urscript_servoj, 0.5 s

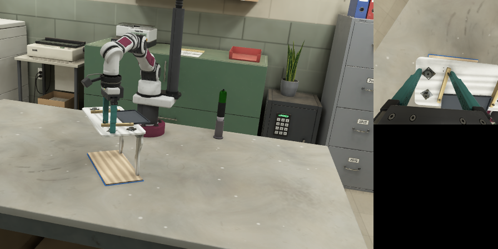R joints -1 54 42 -32 102 -158, 541 12 204, 0 -1 -100, -79 -61 1, 72. Camera 1778 473 669, -94 -15 -32, -19 98 9
servoj([-0.0249, 0.9383, 0.7255, -0.5562, 1.7817, -2.7561])
rq_move(24)

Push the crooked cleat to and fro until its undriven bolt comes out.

servoj([-0.0270, 0.9502, 0.7031, -0.5642, 1.7977, -2.7614])
rq_move(81)
